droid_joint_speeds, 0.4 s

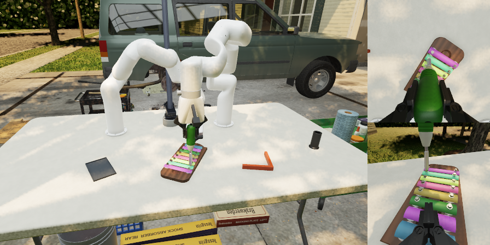R joints 82 37 -2 118 -75 74 155, 342 67 805, 90 -27 -33, -29 -96 0, 0. L joints 15 16 22 104 -8 61 40, 504 25 951, 1 1 -100, 0 -100 -1, 35. Camera 1308 -144 1360, -90 16 -41, 17 99 0

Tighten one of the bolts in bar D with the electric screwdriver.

[0.00, 0.00, 0.00, 0.00, 0.00, 0.00, 0.00, 1.00, 0.00, 0.00, 0.00, 0.03, 0.00, -0.03, 0.00, 1.00]
